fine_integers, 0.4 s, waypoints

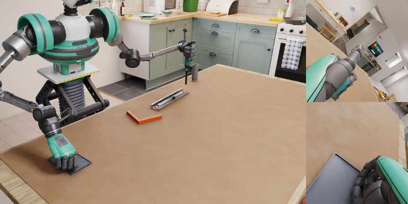R 534 -396 1, -5 -4 -100, 100 3 -5, 0, tips 18 40 106, 19 53 108, 6 44 66, -10 42 59, -22 41 53. L 446 413 280, 12 -99 3, -99 -12 -1, 0, tips 65 -96 79, 21 -45 80, 5 -43 80, -11 -36 77, -29 -49 77. Base. Camera 1334 -843 658, -60 69 -41, 75 66 1
53402,-39580,67,-21850,-22524,1001,0,1792,3983,10610,1940,5263,10772,627,4372,6606,-995,4152,5919,-2153,4056,5345,44552,41313,28000,12714,-11374,13116,0,6461,-9567,7932,2142,-4455,7975,486,-4272,8039,-1107,-3579,7694,-2931,-4944,7657,0,0,0

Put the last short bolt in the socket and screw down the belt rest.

53427,-39964,24,-21849,-22527,985,0,1841,4273,10511,2000,4925,10523,624,4377,6601,-1007,4094,5986,-2098,4067,5402,44524,41288,28062,12777,-11437,13073,0,6444,-9553,7968,2146,-4446,7726,491,-4377,7741,-1109,-3655,7268,-2924,-4925,7613,0,0,0
